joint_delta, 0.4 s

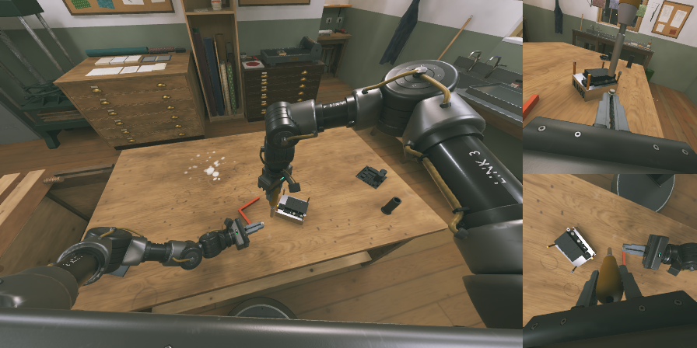R joints 101 3 -110 98 -69 8 136, 485 -28 297, 1 1 -100, -74 67 0, 34. L joints 38 31 -107 86 33 9 -133, 454 19 111, 46 -87 -15, -88 -47 0, 4. Torso joints 870. Base. Camera 129 3 804, 66 2 -75, 3 -100 0

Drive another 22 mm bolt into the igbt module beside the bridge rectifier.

R528448528516489526569466 L505504499512497492498496 T495 B500500500
